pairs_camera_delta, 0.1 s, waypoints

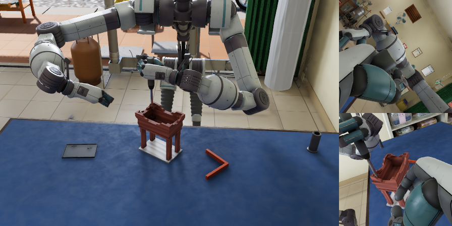R -279 -59 1509, 33 23 91, 86 33 -39, 2, tips 24 42 133, 27 75 135, 9 54 93. L -125 -232 1531, -53 -50 68, 84 -24 48, 0, tips 48 -80 126, 30 -52 80, 7 -50 80. Base. Camera 1803, 0 -83 -55

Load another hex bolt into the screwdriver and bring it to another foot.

R: position x=+0 y=+0 z=+0 rotation rx=+0.3 ry=+0.1 rz=-0.2 grip=-1 thumb thumb_x=+0 thumb_y=+0 thumb_z=+0 index index_x=+0 index_y=+0 index_z=+0 middle middle_x=+0 middle_y=+0 middle_z=+0 | L: position x=+0 y=+0 z=-5 rotation rx=+1.0 ry=+0.3 rz=-0.4 thumb thumb_x=-4 thumb_y=-8 thumb_z=-6 index index_x=+1 index_y=-3 index_z=-10 middle middle_x=+0 middle_y=-2 middle_z=-4 | base forward=+0 left=+0 turn_left=+0.0
